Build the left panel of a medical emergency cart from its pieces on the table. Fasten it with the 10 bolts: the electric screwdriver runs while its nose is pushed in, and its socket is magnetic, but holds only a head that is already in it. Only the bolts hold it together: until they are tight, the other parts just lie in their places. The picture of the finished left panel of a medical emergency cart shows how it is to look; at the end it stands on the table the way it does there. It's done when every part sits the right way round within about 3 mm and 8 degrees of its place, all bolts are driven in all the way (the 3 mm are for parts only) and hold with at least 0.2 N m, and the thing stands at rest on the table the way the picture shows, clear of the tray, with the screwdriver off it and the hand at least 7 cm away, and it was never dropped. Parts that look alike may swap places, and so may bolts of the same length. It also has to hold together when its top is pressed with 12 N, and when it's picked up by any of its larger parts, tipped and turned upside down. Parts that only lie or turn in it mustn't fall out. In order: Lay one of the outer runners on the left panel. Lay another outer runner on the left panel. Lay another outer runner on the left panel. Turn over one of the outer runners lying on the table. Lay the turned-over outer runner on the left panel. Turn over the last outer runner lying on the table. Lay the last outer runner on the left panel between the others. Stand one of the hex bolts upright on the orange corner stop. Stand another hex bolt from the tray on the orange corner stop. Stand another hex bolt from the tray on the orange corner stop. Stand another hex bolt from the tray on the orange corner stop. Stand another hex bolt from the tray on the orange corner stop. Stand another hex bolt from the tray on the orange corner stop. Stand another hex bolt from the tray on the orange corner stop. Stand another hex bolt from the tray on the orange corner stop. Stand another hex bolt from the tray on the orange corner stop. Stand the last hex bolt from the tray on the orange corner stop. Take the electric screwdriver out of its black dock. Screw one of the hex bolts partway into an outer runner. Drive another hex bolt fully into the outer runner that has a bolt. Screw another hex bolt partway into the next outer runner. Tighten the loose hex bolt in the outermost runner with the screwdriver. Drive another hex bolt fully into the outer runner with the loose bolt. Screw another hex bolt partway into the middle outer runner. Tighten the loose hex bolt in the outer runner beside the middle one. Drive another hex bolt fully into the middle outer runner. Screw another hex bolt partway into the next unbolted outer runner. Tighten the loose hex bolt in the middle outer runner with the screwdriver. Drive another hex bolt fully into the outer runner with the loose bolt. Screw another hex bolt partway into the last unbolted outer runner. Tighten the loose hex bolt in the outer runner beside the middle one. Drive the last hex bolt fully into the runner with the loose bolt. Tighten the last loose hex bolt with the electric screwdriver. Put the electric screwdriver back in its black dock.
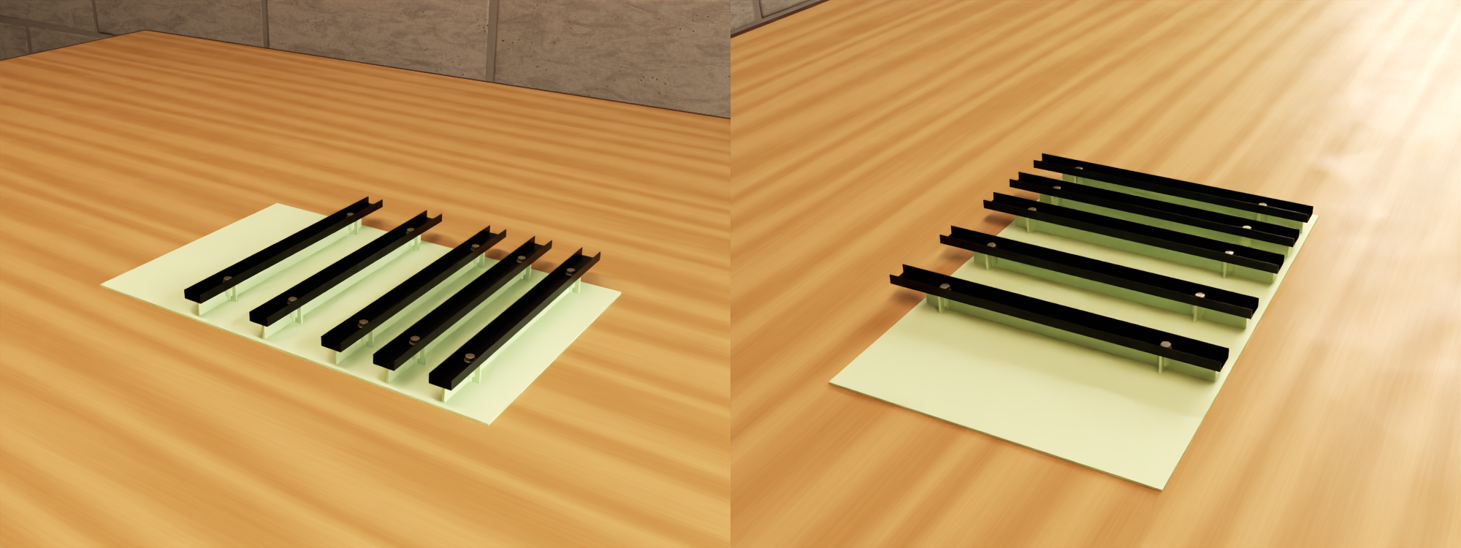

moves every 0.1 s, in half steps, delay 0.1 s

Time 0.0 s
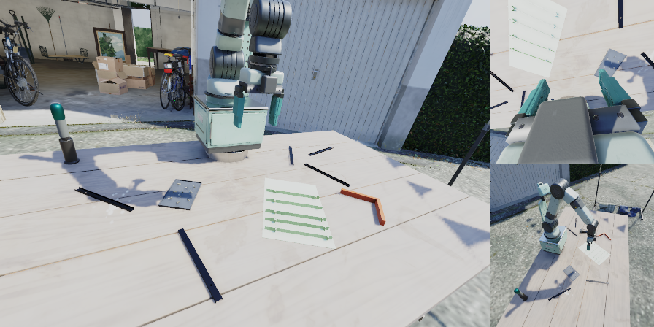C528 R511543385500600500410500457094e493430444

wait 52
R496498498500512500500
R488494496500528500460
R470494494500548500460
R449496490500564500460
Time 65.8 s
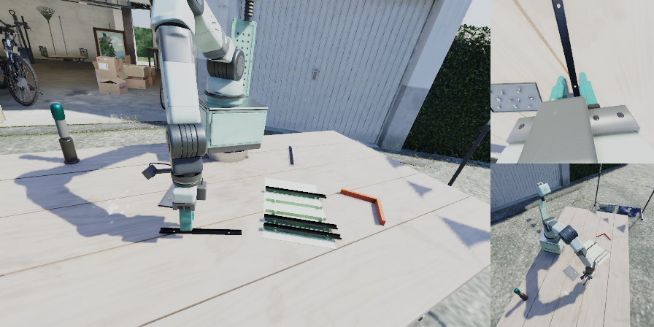C528 R473604354500600500508500400027e459477397

R500500500
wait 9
R500502500
R498510499
R497520496
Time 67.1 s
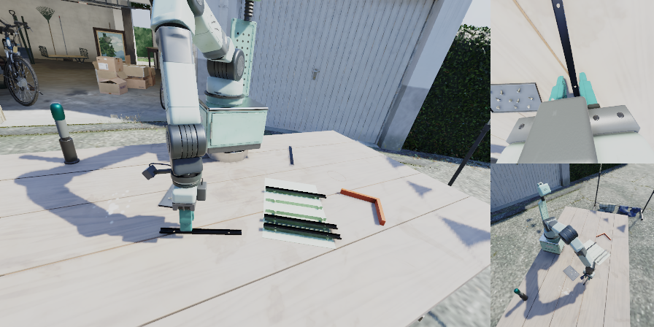C528 R473604354500600500507500400027e459477397

R499522497
R500518500
R502512501
R500508500
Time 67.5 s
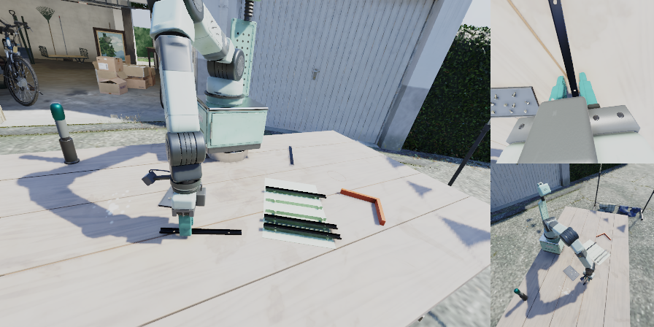C528 R473609354500600500507500400027e459481395

R500506500
R500506500
hold
hold
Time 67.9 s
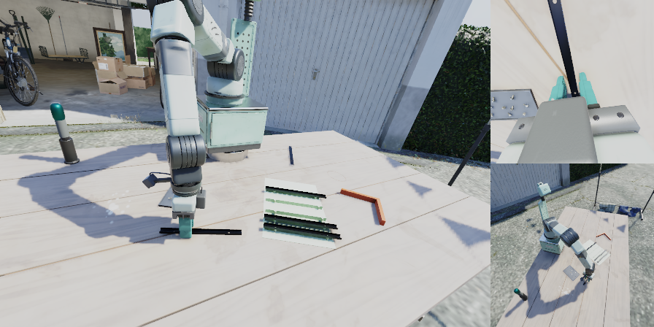C528 R473610354500600500507500400027e459482395

R500500500501500498483
hold
hold
hold
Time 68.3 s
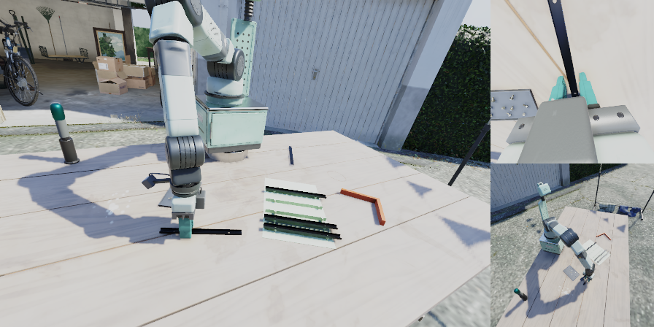C528 R473610354501600500507500400026e459482395

hold
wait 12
R500490500
R500472500
R514456507500502500500
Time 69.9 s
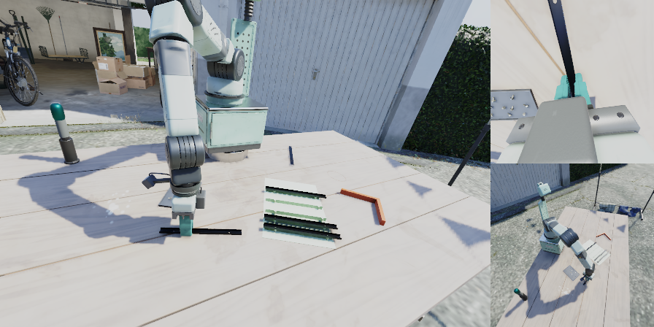C528 R473609354501600500507500400014e459482395

R543448521500504500500
R570454530502506501500
R587468537502506501500
R593482542500506500500
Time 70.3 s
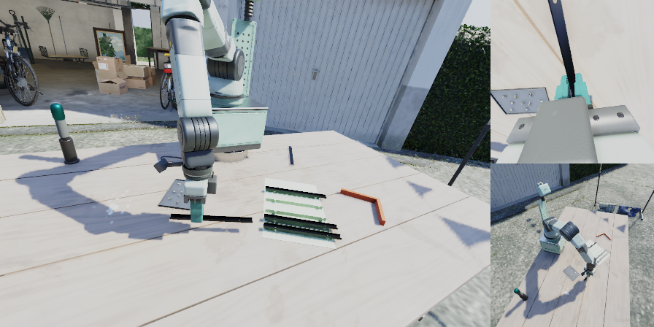C528 R481599357500600500505500400014e465472398

R591490546500506500500
R590492547501506498500
R589494547501504498500
R590494547500504500500
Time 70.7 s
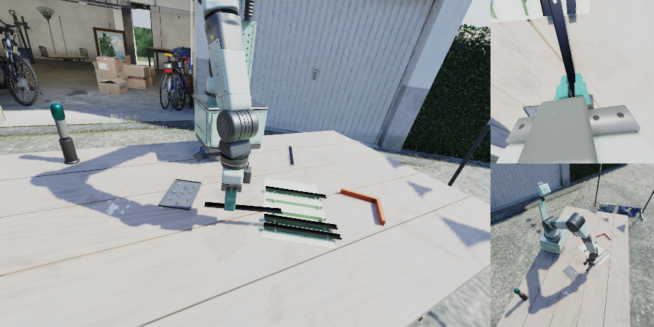C528 R504596369501600500499500400014e485465401

R586498547500504500500
R589502547500504500500
R586504547502506501500
R590506552501506498500
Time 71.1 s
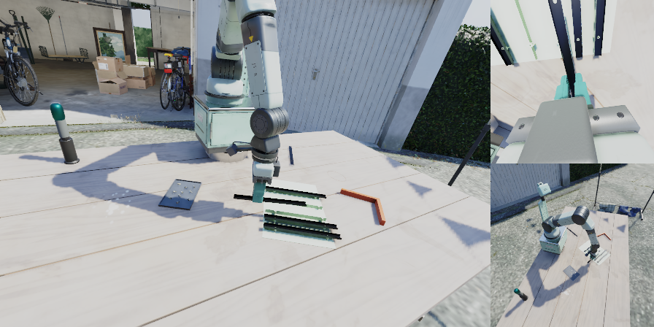C528 R523596379500600500496500400014e503463404

R584512551501506498500
R572520547500504500500
R556522539500504500500
R539524529500504500500
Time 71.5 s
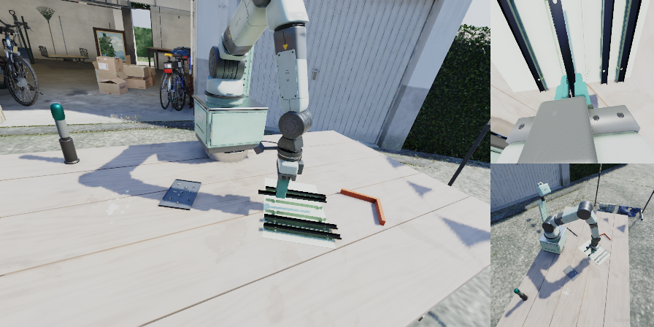C528 R539599388501600500492501400014e515464408

R520524514
R508522506501502498500
R502516501
R498512499
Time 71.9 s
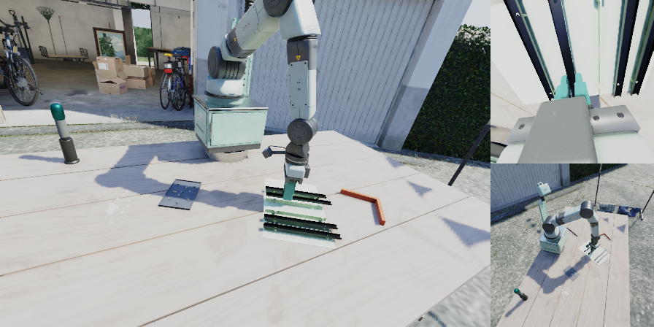C528 R545604392501600501490501401014e522468408

R498508499
hold
hold
hold
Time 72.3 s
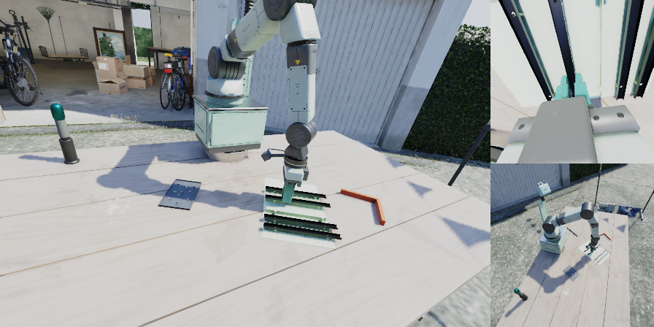C528 R545606392501600501490501401014e523470408

R500500500
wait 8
R500502500497500501500
R497506501
R497506501
hold
hold
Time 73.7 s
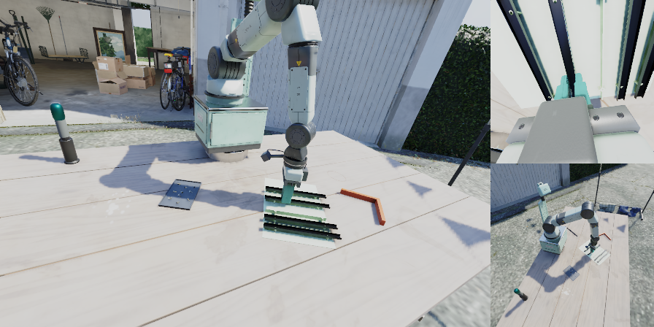C528 R544607392501600500490500401014e524470408

hold
hold
hold
hold
hold
hold
hold
hold
hold
hold
R502500501
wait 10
R500500500500500500514
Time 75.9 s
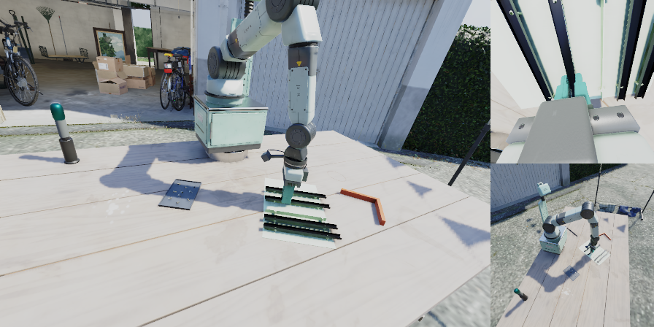C528 R545607393501600500490500401014e524470408

R500500500500500500508
hold
hold
hold
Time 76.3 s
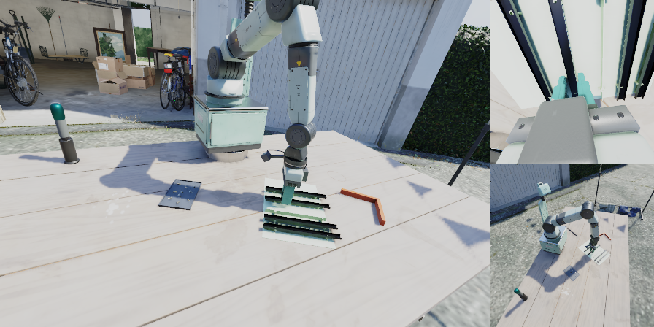C528 R545607393501600500490500401022e524470408

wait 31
R500500500500500500488
hold
hold
hold
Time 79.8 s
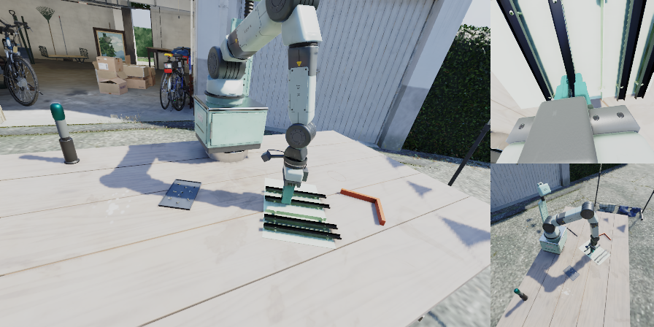C528 R545607393501600500490500401014e524470408

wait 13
R500496500500504500500
R500482504500510500500
R502476510500526500500
R507484517500552500500
R510494521502570501500
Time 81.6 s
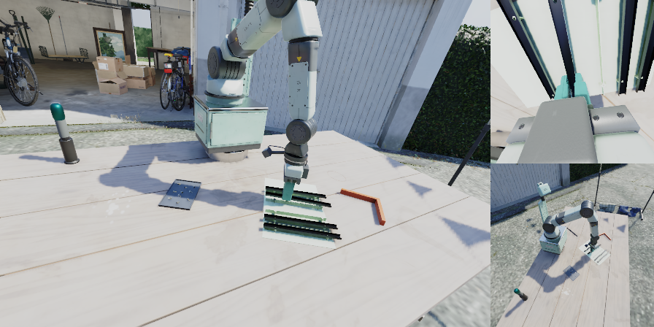C528 R545603394501600500474500403014e526467412

R513496520502578501500
R515498519500580500500
R520500519500582500500
R524500514500580500500
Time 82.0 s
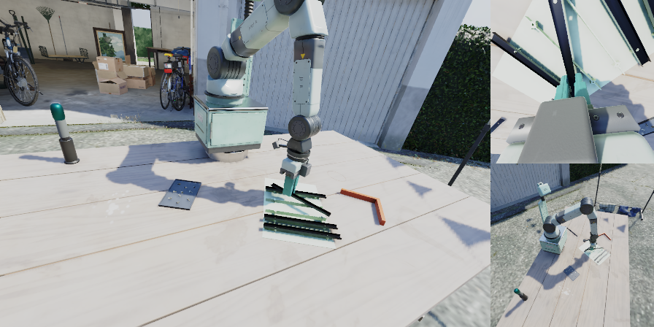C528 R547603398500600500429500429014e531466416

R526498511500580500500
R528498507500582500500
R525498504500578500500
R524500501500578500500
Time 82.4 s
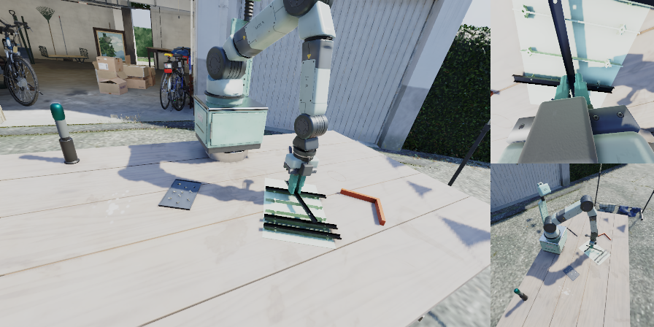C528 R553603400500600500401500485014e538467421

R525500495500582500500
R525500490500582500500
R523502489500580500500
R520504487500580500500
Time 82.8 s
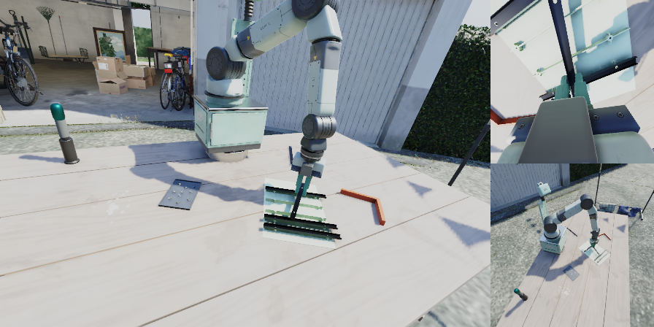C528 R559603399500600500415500552014e546469428

R517504484499580502500
R514502480499580502500
R512502477500578500500
R509504478500572500500
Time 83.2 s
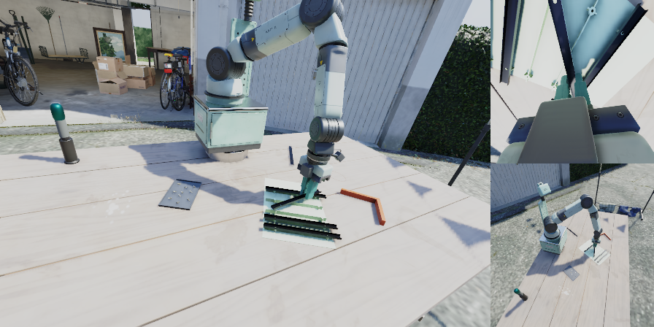C528 R562603395499600500460499592014e552474433

R504504482500562500500
R503504486497550501500
R501504489497536501500
R500504491500522500500
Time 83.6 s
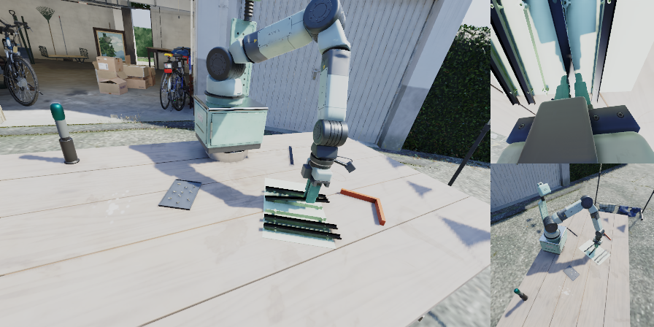C528 R564604392499600500503500600014e555477435

R498506495500510500500
R498510499500504500500
R499508502
R500504500
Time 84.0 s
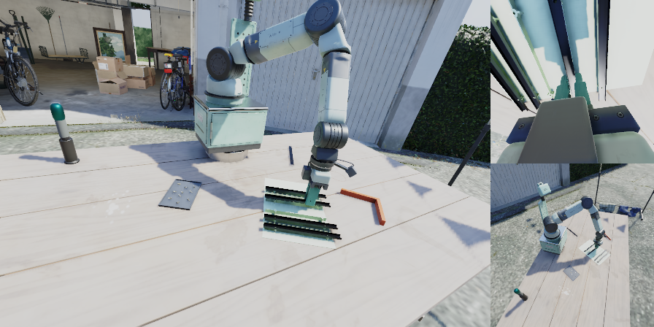C528 R563606391499600500511500599014e556479434

hold
hold
R498500499
hold
R500500500
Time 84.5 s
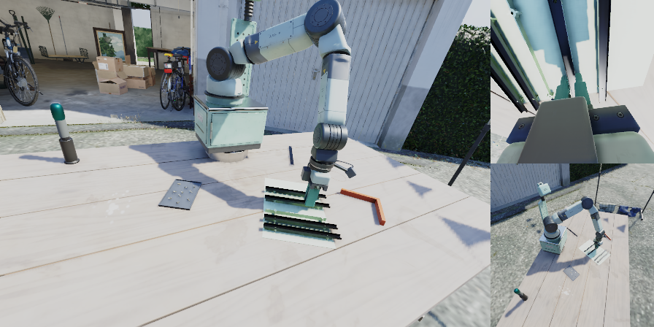C528 R563606391499600500510500599014e556479434

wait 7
R500502500
R502504501499500502500
R502504501
R500502500
